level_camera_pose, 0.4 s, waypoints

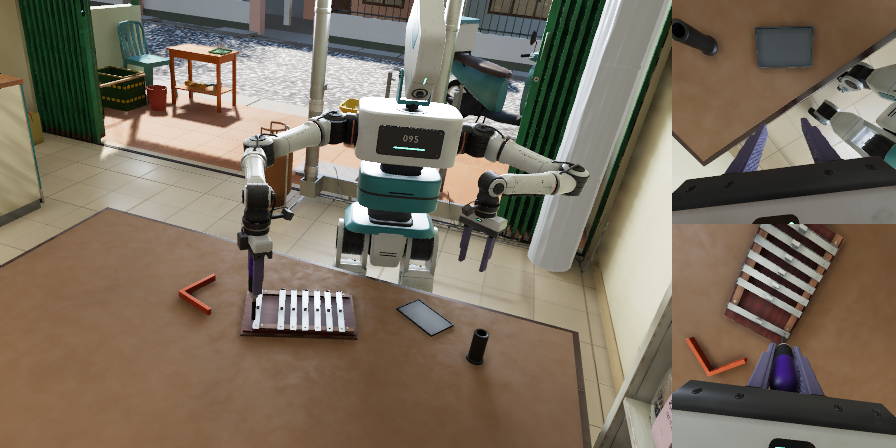R -141 790 1131, 0 100 0, 39 0 -92, 30. L 489 794 1346, 0 100 0, -70 0 72, 63. Base. Camera 1703, 4 46 89, 100 -9 0
R465698533500600500539500408030 L622699587500600500430500572063 B500500500

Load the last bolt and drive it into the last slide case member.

R465697533500600500539500408021 L622699587500600500430500572060
